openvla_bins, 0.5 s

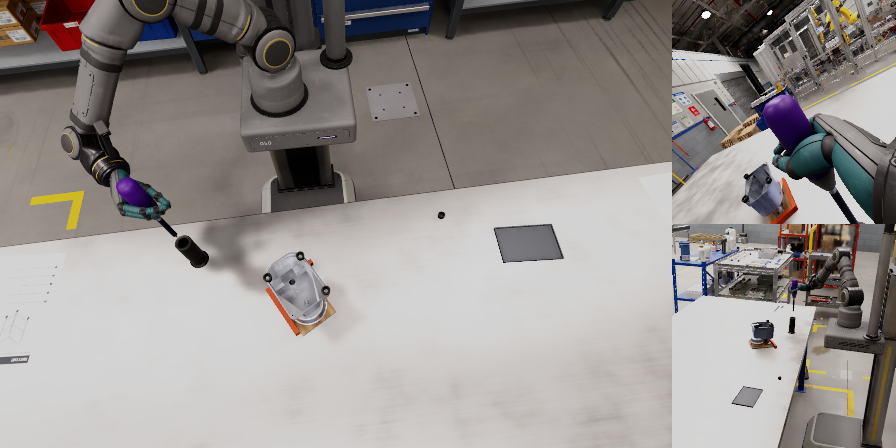R -323 -37 692, 98 18 10, -12 89 -43, 0, tips 13 37 102, 17 48 104, 4 38 103. Base. Camera 870, -4 -46 -89

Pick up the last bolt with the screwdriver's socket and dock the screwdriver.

128 130 131 128 128 128 0 128 128 128 128 128 128 128 128 128 128 128 128
